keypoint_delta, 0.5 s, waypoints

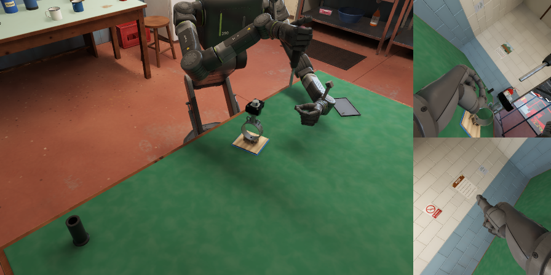R 372 378 987, 95 -6 -30, -30 -10 -95, 0, tips 66 95 80, 22 38 68, 5 35 63, -11 34 63, -29 46 73. L 349 685 983, -97 -17 -17, -19 13 97, 0, tips 18 -40 106, 19 -54 107, 6 -44 68, -10 -42 61, -21 -40 55. Base. Camera 835, 0 64 77, 100 0 0

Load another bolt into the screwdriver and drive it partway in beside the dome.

R500499500500501500500501500t498501500i500502496m500503495r499503497l500500499 L490518500510460495513464486t500499499i500502499m500500500r500500500l501500499 B500500500
